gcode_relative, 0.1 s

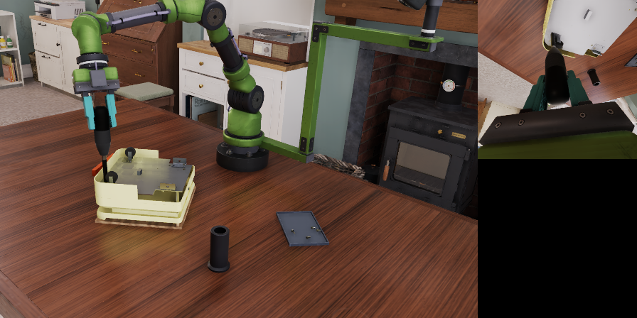R 504 -5 1005, 14 36 -92, -92 39 1, 37. Camera 1057 870 1362, -70 -59 -40, -66 75 5

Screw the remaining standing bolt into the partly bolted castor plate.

G91 G1 X0.1 Y0.3 Z-0.7 A0.0 B0.0 C0.0 S27.5
